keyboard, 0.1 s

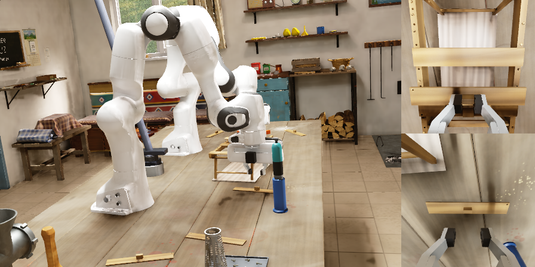R 152 504 1574, 0 100 0, 89 0 -45, 36. L 148 434 1881, -13 94 -31, -92 0 39, 17. Camera 579, -2 22 98, 100 9 0

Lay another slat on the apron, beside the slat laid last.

L> f2 w1 x17
